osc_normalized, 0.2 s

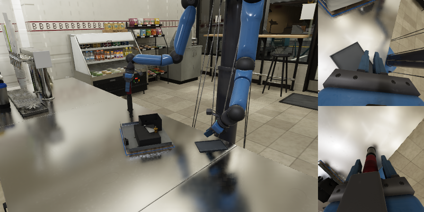R 415 -506 168, 11 -11 -99, -71 -71 0, 60. L 385 207 60, -6 -69 -72, -95 -20 26, 16. Base. Camera 1234 821 597, -60 -72 -35, -76 65 -3

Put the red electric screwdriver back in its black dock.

[0.000, 0.000, 0.000, 0.000, 0.000, 0.000, -0.27, 0.000, 0.000, 0.000, 0.000, 0.000, 0.000, 0.65, 0.000, 0.000, 0.000]
